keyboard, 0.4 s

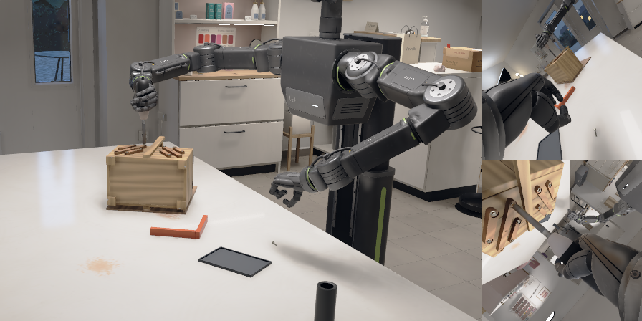R -293 330 1789, -41 22 -89, 91 18 -37, 0, tips 13 39 102, 17 48 104, 4 28 97, -11 39 103, -24 40 91. L 120 502 1489, -30 91 29, 71 42 -57, 3, tips 14 -28 90, 15 -51 92, 6 -37 63, -8 -34 55, -18 -32 50. Base. Camera 622, 1 26 97, 100 -4 0

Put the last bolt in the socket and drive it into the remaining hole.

L> f29 s3 i2 q14 l7 x1
